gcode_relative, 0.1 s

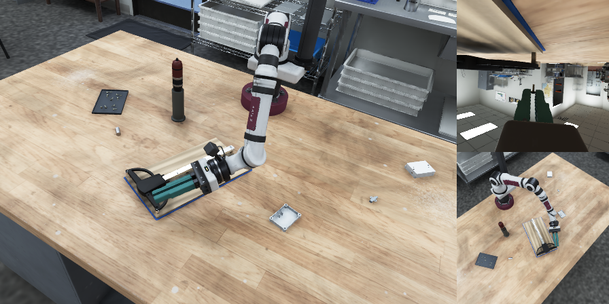R 620 9 830, 76 -59 -26, 62 78 3, 6. Camera 1030 378 1448, -68 -33 -66, -50 86 8

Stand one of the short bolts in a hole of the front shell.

G91 G1 X-1.1 Y0.0 Z-4.7 A-0.3 B0.2 C0.4 S3.5
